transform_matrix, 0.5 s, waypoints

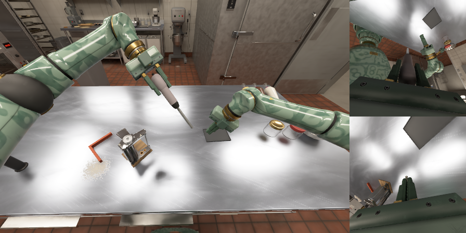R 506 -165 155, 7 42 -91, -43 -81 -41, 2. L 514 39 376, -38 -59 -71, 56 -76 33, 35. Base. Head 0 44. Camera 160 0 587, 72 0 -70, 0 -100 0
right matrix: 0.899 -0.432 0.068 0.506 -0.419 -0.806 0.419 -0.165 -0.126 -0.406 -0.905 0.155; gripper: 0.002
left matrix: 0.738 0.559 -0.378 0.514 0.273 -0.760 -0.590 0.039 -0.617 0.332 -0.713 0.376; gripper: 0.035
base: 0.000 0.000 0.000
head: -0.001 0.772

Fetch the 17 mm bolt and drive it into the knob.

right matrix: 0.986 0.146 0.084 0.478 0.083 -0.854 0.514 -0.141 0.147 -0.499 -0.854 0.179; gripper: 0.000
left matrix: 0.737 0.560 -0.379 0.514 0.272 -0.759 -0.592 0.040 -0.619 0.333 -0.711 0.377; gripper: 0.025
